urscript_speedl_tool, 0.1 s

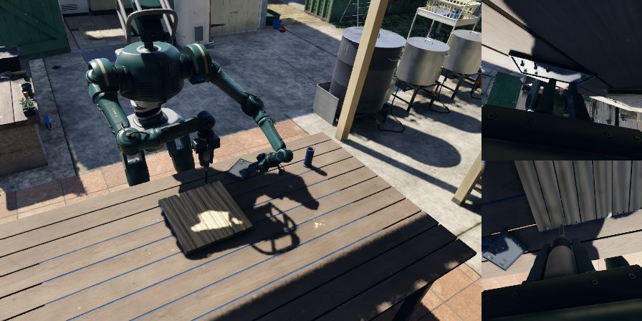R -94 940 1197, 0 100 -1, -87 0 -49, 34. L 108 1061 1316, -70 65 31, -42 -1 -91, 20. Base. Camera 1104, 4 61 79, 100 -6 0

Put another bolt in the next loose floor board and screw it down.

speedl(in_tool([0.000, 0.000, 0.000, 0.00, 0.00, 0.00]), a=5) # right
rq_move(199) # right
speedl(in_tool([0.000, 0.000, 0.000, 0.00, 0.00, 0.00]), a=5) # left
rq_move(208) # left
set_base([0.000, 0.000, 0.00])
